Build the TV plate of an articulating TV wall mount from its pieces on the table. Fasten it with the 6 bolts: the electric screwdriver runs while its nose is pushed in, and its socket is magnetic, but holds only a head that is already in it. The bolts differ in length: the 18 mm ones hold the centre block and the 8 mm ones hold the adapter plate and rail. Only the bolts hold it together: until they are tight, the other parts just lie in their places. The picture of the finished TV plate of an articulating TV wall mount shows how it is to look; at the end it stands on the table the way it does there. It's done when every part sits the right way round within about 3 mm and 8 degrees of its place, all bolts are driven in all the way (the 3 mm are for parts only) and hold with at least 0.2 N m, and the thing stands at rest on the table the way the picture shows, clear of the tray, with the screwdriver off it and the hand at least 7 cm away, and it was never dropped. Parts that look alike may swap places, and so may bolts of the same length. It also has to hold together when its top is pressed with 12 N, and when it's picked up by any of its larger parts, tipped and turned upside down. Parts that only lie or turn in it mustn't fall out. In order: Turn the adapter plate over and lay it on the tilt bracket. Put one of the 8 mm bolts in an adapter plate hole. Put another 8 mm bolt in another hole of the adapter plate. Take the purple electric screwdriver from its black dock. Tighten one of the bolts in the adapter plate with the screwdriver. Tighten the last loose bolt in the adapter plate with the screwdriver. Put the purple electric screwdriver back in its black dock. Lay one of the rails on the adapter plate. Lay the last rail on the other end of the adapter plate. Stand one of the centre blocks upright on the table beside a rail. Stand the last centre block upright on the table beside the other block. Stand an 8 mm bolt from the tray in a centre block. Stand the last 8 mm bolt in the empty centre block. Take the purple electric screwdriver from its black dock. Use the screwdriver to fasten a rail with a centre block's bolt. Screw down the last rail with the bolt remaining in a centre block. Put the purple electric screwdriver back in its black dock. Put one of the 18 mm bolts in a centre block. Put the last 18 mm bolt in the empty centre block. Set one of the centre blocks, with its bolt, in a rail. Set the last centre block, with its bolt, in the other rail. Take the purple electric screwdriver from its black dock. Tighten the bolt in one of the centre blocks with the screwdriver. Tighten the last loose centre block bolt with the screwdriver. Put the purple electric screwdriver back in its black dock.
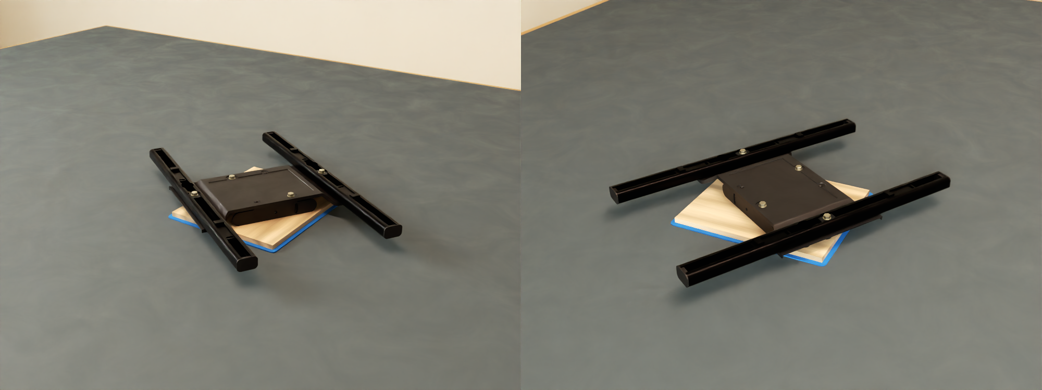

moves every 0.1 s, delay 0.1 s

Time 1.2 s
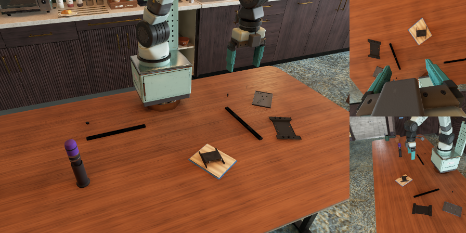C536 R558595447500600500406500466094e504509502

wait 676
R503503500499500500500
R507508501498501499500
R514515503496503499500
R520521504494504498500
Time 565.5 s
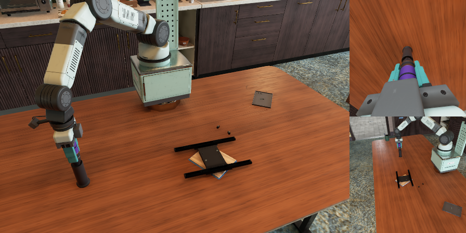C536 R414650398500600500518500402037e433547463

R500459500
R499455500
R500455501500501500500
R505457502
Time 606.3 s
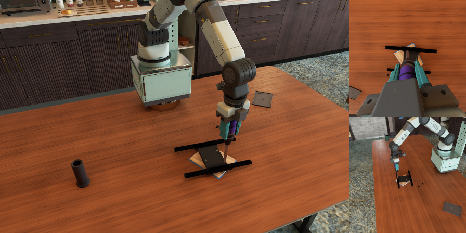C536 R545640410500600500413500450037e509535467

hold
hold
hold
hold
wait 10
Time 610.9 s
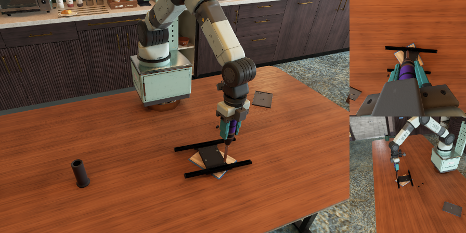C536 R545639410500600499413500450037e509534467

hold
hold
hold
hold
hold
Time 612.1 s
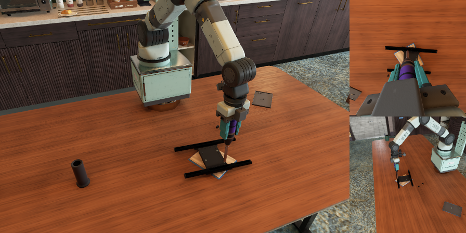C536 R545639410500600499413500450037e509534467

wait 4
R500502500
R501508501
R502513501
R502514501
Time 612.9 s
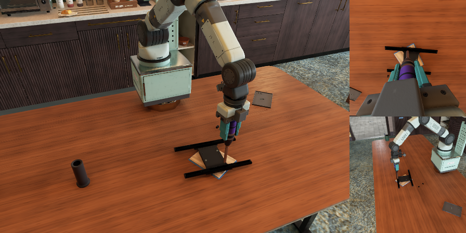C536 R545641410500600499413500450037e509535467

R500511500
R500505500
hold
R500499500
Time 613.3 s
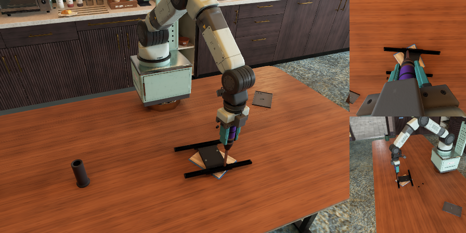C536 R545646410500600499413500450037e510538465

hold
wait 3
R499501499
R499502499
R499503499
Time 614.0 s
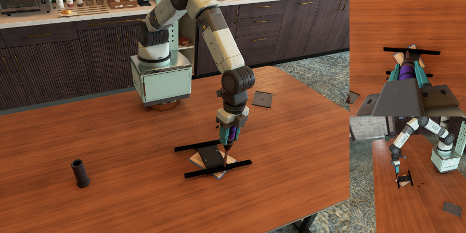C536 R545646410500600499413500450037e510538465

R500503500
R500499500
hold
hold
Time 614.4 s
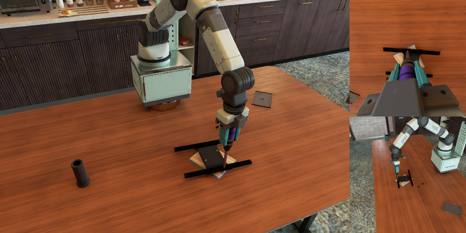C536 R545646410500600500413500450037e510538465

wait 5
R500500500
hold
R501501500
hold
R501501501
hold
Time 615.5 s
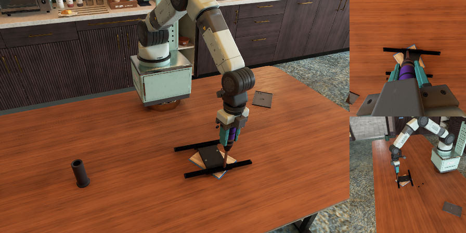C536 R545647410500600500413500450037e511538465

R500499501
R499500500
R498501500
hold
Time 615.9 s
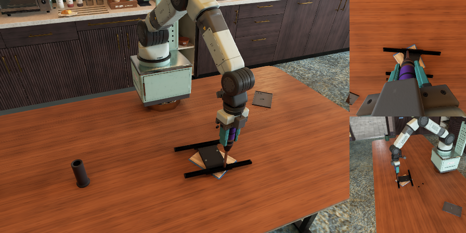C536 R545647410500600499413500450037e511538465

R499502500
R499501499
hold
R499501499
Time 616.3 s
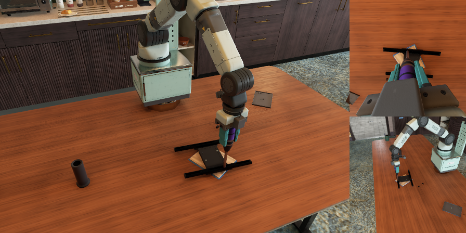C536 R545647410501600500413500450037e510538465

R500501499
R501501499
hold
R502498500
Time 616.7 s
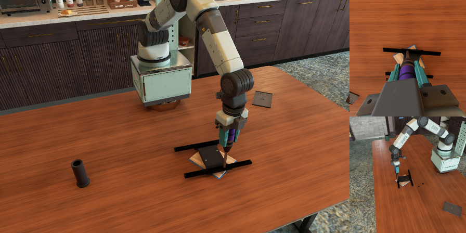C536 R545648410501600500413500450037e510539464

R501499500
R501499501
R500500501
R499500500
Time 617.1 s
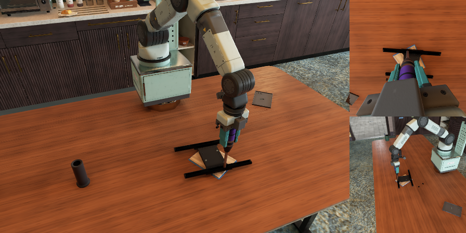C536 R545648410500600500413500450037e511539464

R499501500
R499501500
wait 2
R500501500
hold
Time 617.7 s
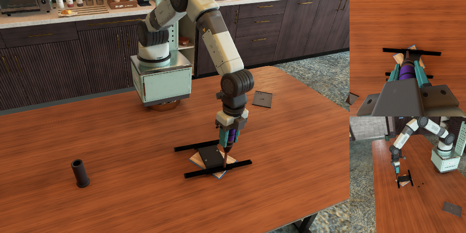C536 R545648410500600500413500450037e511539464

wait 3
R500503501
hold
R500503501
hold
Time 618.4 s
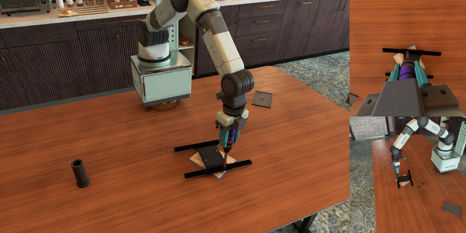C536 R545648410500600499413500450037e511539464

R499503501
hold
R500504501
hold
hold
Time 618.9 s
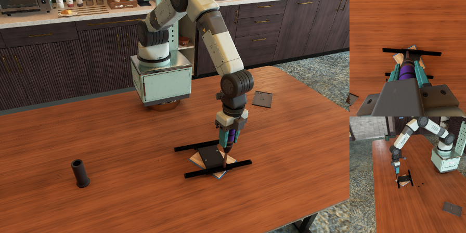C536 R545649410500600499413500450037e511539464

hold
hold
R499504500
hold
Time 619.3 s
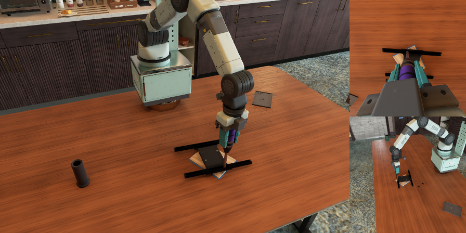C536 R545649410500600499413500450037e511539464

hold
R500503501
hold
hold
